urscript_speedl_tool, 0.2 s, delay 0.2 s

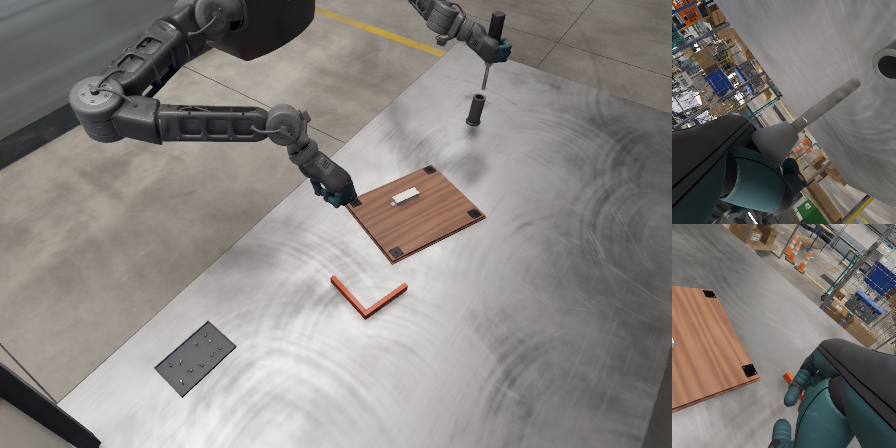R -5 790 737, 0 100 0, 90 0 -43, 7, tips 18 31 107, 18 63 108, 6 44 74, -10 40 66. L 506 715 1265, 94 18 28, -23 -25 94, 0, tips 35 -61 105, 20 -36 74, 6 -36 73, -9 -32 69. Base. Camera 962, 0 76 65, 100 0 0

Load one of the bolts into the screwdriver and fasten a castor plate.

speedl(in_tool([0.000, 0.000, 0.000, 0.00, 0.00, 0.00]), a=5) # right
rq_move(236) # right
set_thumb([0.000, 0.000, 0.000]) # right
set_index([0.000, 0.000, 0.000]) # right
set_middle([0.000, 0.000, 0.000]) # right
set_ring([0.000, 0.000, 0.000]) # right
speedl(in_tool([-0.053, -0.143, -0.165, 0.27, -0.06, 0.06]), a=5) # left
rq_move(255) # left
set_thumb([0.000, 0.000, 0.000]) # left
set_index([0.000, 0.000, 0.000]) # left
set_middle([0.000, 0.000, 0.000]) # left
set_ring([0.000, 0.000, 0.000]) # left
set_base([0.000, 0.000, 0.00])
